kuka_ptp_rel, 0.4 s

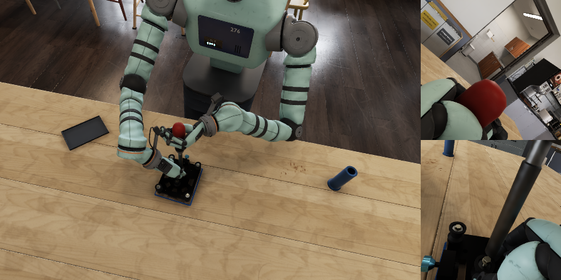R joints 56 16 -24 70 103 -101 8, 522 -2 804, -41 17 -90, 39 92 -1, 3, tips 13 29 104, 13 52 105, 5 38 53. L joints 40 22 -32 117 19 -43 136, 531 -44 1024, 21 -97 11, -97 -20 11, 0, tips 13 -48 96, 16 -30 99, 4 -31 98. Torso joints 191. Base. Camera 846 158 1554, -53 -12 -84, -32 94 7

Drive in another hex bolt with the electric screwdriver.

R: GRIP(0.0)
L: PTP_REL {A1 -1.06, A2 -0.07, A3 -0.28, A4 -0.58, A5 -0.94, A6 1.69, A7 -0.77}
